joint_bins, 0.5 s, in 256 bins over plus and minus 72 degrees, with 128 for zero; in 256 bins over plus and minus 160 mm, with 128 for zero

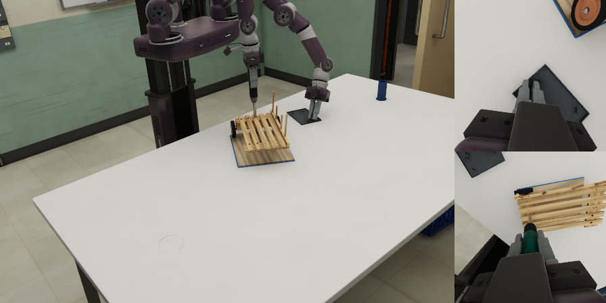R joints -31 50 -9 134 3 4 -15, 330 -21 234, 2 1 -100, 69 -72 0, 31. L joints 20 77 51 21 41 47 -139, 464 223 20, 3 -50 -87, -100 -7 0, 9. Torso joints 862. Base. Camera 1249 -1344 794, -56 69 -47, 80 60 -8

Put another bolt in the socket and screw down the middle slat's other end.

128 107 159 112 121 133 136 56 128 121 132 131 128 128 128 26 118 128 128 128
